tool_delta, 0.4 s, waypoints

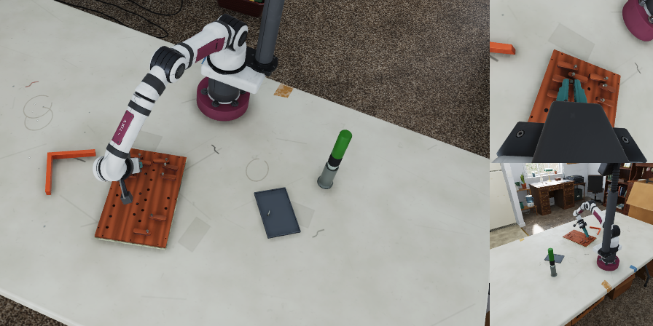R -179 1216 819, 13 80 59, 97 -21 7, 10. Camera 1255, 9 82 57, 99 -11 0

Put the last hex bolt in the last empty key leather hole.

R506512482500499493500
